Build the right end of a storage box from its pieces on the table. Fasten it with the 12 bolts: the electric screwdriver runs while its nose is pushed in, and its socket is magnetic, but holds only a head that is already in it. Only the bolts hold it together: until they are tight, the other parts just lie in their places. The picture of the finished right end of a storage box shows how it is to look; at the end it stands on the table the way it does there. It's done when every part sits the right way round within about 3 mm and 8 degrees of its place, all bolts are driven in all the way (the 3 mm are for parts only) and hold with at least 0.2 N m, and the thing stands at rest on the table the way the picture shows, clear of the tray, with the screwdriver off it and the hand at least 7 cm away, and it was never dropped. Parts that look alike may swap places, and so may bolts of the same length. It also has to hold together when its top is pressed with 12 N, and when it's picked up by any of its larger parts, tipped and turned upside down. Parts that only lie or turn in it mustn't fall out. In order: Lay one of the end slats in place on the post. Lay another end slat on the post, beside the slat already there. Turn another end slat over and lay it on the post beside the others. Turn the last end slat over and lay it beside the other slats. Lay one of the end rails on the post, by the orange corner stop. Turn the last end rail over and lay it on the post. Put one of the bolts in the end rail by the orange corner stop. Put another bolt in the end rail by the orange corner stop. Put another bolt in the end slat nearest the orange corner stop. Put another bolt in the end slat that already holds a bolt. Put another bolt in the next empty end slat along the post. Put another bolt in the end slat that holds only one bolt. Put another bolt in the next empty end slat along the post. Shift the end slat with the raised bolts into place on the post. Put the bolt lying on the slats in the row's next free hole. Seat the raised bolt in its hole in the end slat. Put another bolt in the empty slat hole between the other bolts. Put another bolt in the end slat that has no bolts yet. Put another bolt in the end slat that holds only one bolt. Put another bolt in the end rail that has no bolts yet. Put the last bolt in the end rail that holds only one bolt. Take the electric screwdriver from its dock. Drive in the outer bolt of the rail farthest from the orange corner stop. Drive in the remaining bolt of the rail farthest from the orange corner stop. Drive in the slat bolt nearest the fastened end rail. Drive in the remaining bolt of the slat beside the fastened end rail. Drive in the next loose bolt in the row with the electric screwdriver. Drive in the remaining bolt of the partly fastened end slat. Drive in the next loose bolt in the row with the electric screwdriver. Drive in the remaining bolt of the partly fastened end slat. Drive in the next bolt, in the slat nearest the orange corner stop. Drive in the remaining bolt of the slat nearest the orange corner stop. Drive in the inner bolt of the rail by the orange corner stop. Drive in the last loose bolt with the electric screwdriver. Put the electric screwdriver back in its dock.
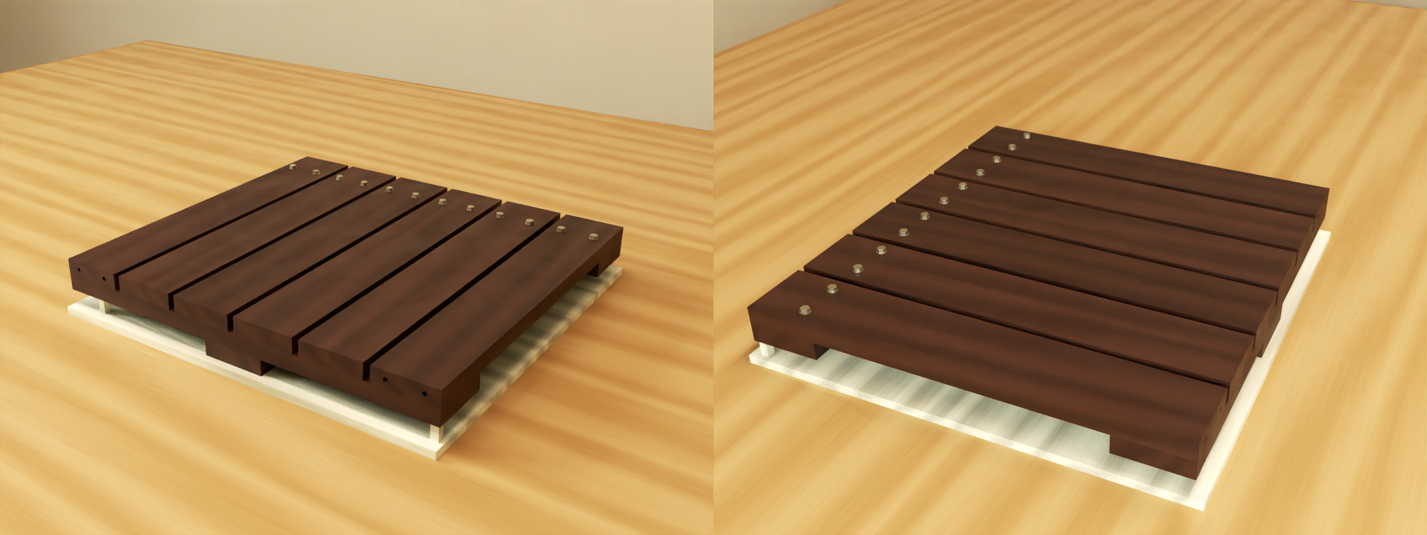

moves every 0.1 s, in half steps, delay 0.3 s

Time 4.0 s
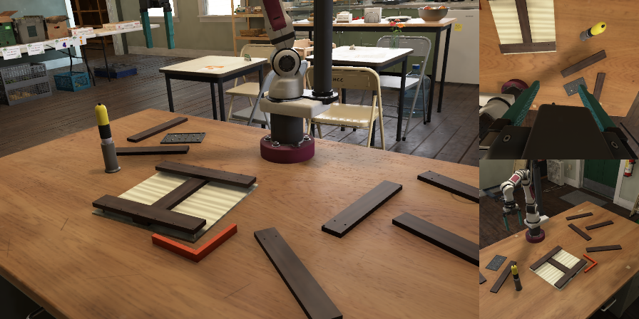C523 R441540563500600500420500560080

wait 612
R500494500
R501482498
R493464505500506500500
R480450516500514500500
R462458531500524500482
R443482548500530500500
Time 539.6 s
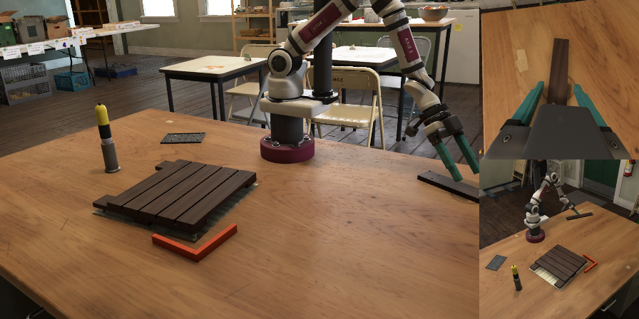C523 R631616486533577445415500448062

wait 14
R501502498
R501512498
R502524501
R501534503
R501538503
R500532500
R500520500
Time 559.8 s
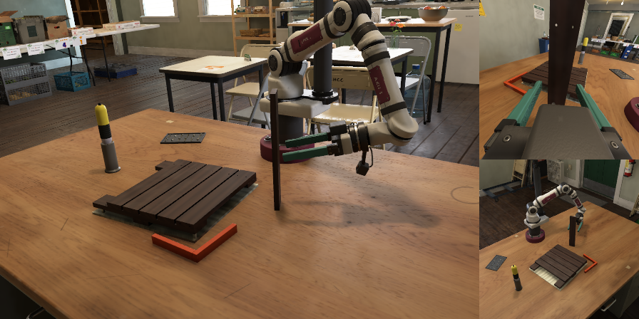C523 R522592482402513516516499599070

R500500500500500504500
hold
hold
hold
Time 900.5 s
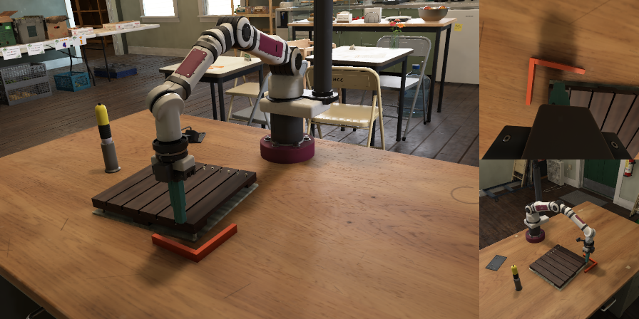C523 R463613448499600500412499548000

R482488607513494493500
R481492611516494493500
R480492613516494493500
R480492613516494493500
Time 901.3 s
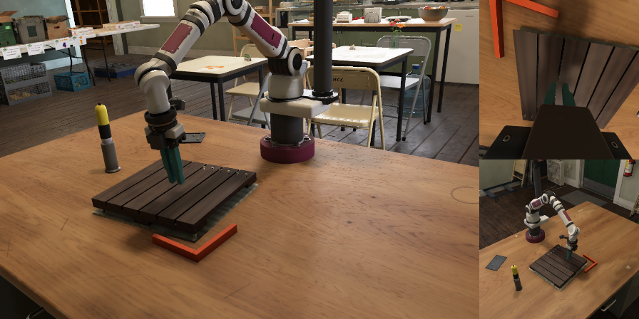C523 R457606485507599515409500542012

R480498610517494494500
R481500611515494494500
R480502613516494495500
R480504613516494495500
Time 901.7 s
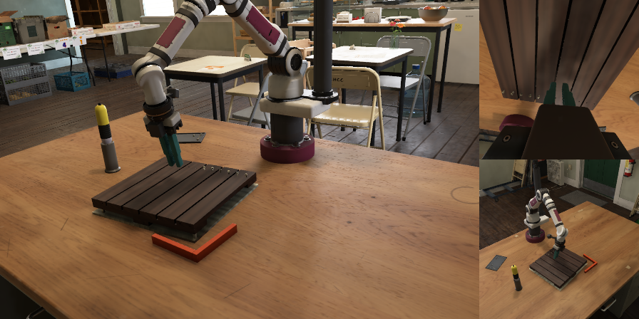C523 R453605508510596524408500538012

R480506613516494495500
R479508612516494495500
R479510612516494495500
R478510609515494497500
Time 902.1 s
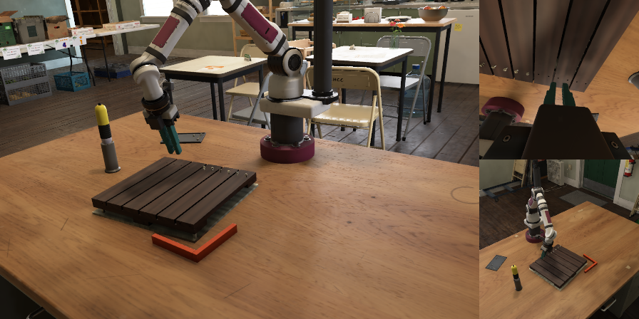C523 R449606530513593533406500535012

R477512611515492497500
R478514609515492497500
R480516610516494495500
R479518607515494497500
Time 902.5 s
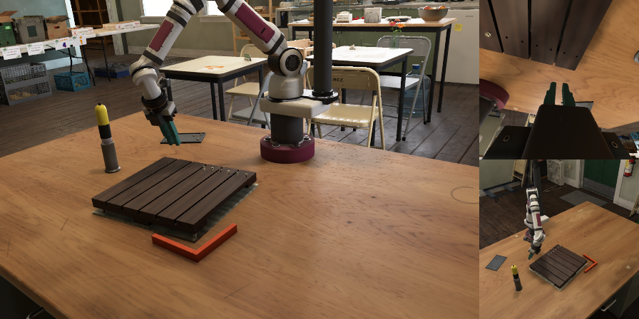C523 R444608553514590542405500531012

R478518609517494498500
R478516609517492498500
R480516610515492497500
R480518610515494497500
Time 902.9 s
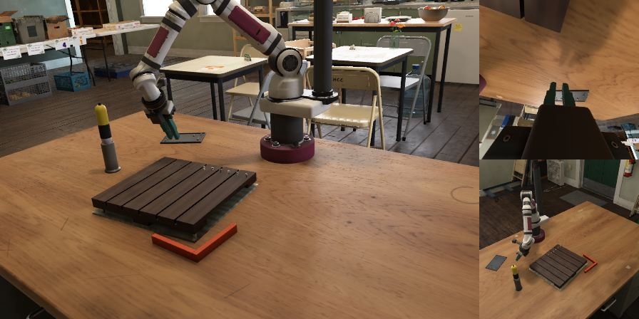C523 R440611575515585551404501527012

R478518609517494498500
R477518606516492500500
R479520603514492499500
R482524593514494499500
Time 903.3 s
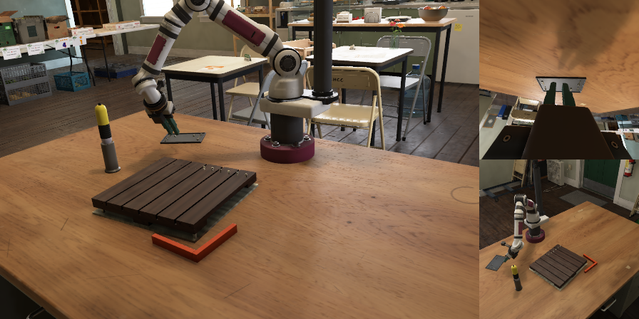C523 R436615597515579559403501523012

R485526572512494500500
R490528538509496500500
R496524511
R499514502
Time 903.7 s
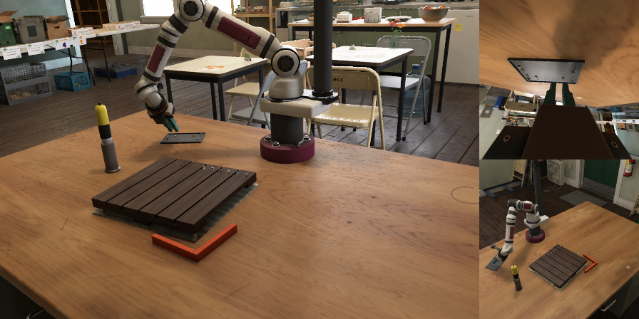C523 R432620617514573567402501519012

hold
hold
hold
hold
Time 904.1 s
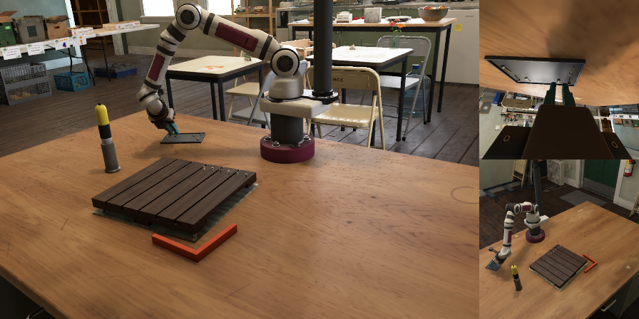C523 R432623620513571569402500518012

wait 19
R500500500500498500500
R500500500500494500500
R500500500500490500500
R503502499500486500500
R503504499500486500500
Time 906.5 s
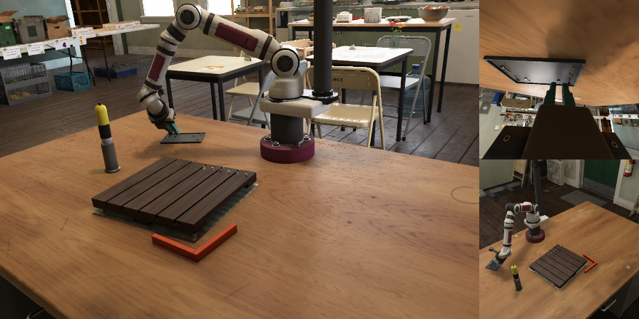C523 R432623620512571569401500517012

R501508498
R501510498
R501510498
R500506500
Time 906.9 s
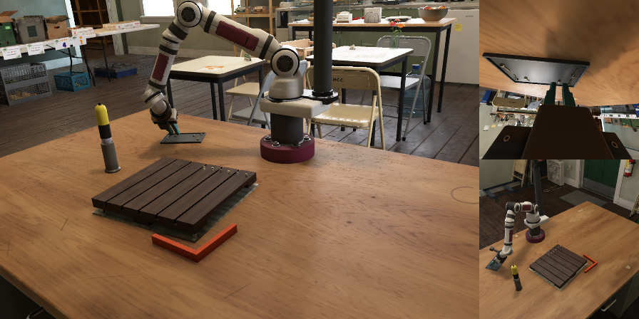C523 R432624620506571570400500508012

hold
R500502500500498500488
hold
hold
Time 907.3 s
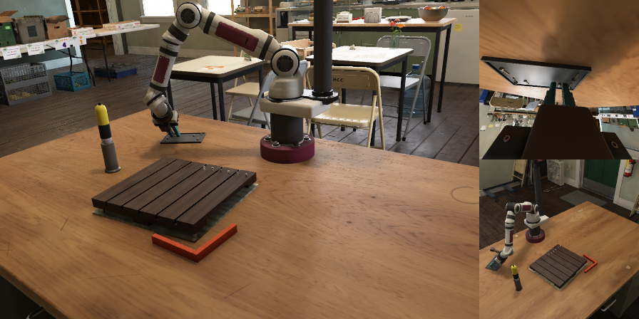C523 R432626620506571570400500508012

hold
hold
hold
hold
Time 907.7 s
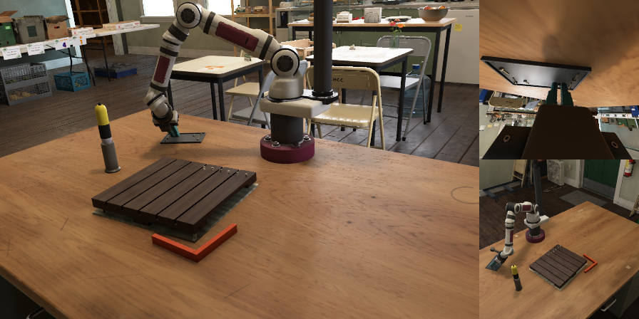C523 R432626620505571570400500507006

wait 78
R499496502
R499482502497502501500
R500462496495508502500
R504442481488518500500
R503426465483526502500
R501414453479530504500
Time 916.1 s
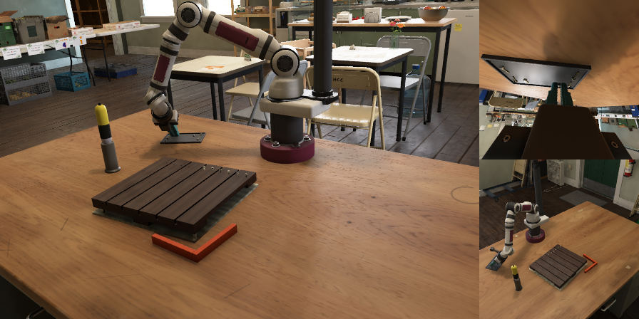C523 R432623620505572569400499508006

R501408445477532503500
R502406439476532505500
R500406438476534507500
R499408440477534508500
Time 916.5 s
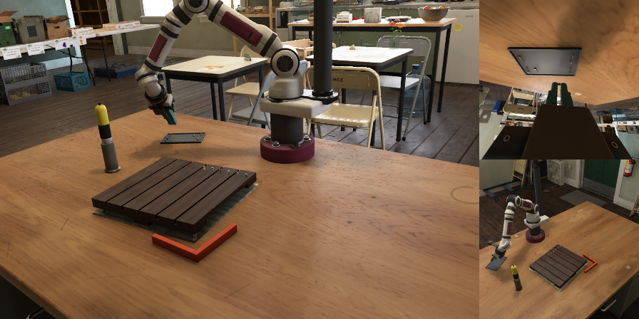C523 R432607613514580559403498526006

R498412442477534508500
R499416440478534511500
R504420436480532512500
R508424429479532513500
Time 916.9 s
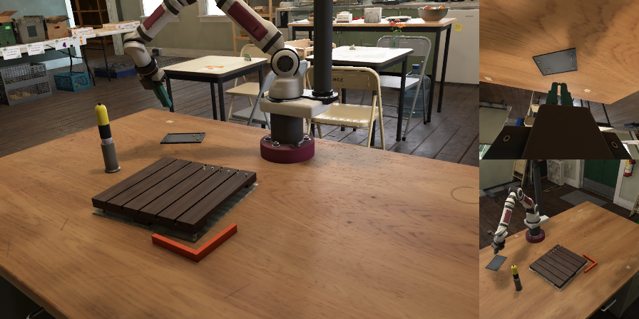C523 R432588600521589541412499547006

R511434423481534514500
R511444419481534514500
R515458412482532515500
R520470406483532518500
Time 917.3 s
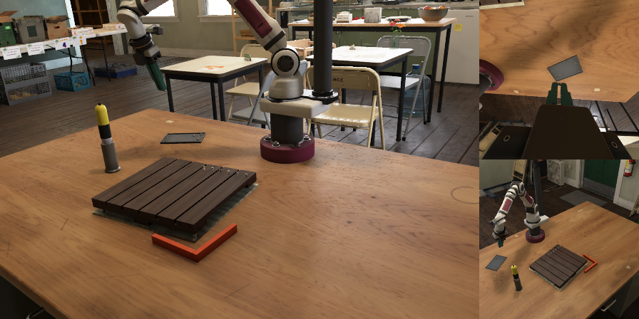C523 R433572587519595523424499565006

R524480399483534518500
R529490395485534519500
R534498391485532519500
R538502391487532520500
